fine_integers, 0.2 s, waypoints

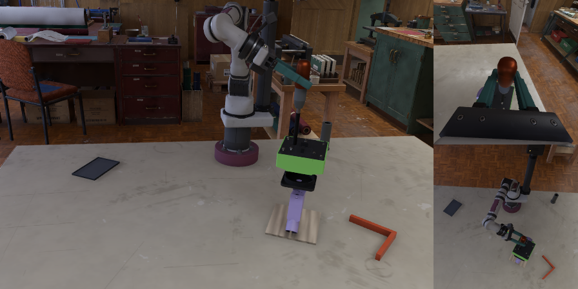R 480 60 429, 21 85 -47, 97 -24 1, 34. Camera 1390 -289 674, -91 14 -40, 14 99 3
48025,5971,42938,-17773,-14015,-10712,3437

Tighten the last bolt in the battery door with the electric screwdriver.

47836,5479,42619,-17773,-14014,-10704,30
